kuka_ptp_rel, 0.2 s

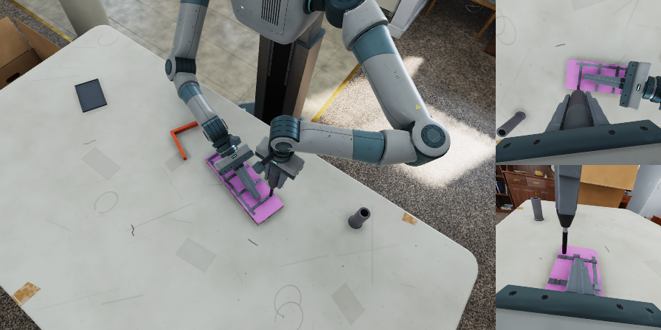R joints 30 3 -64 90 -139 40 -15, 510 288 32, 23 85 -48, 97 -26 1, 0. L joints 61 61 -67 124 -103 95 -121, 480 329 152, -1 0 -100, 0 -100 0, 37. Torso joints 736. Base. Camera 890 502 1056, -39 -26 -88, -60 80 3

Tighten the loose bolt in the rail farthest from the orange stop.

L: PTP_REL {A1 -0.04, A2 -0.02, A3 -0.02, A4 -0.07, A5 -0.05, A6 -0.04, A7 -0.05}
L: GRIP(0.4)
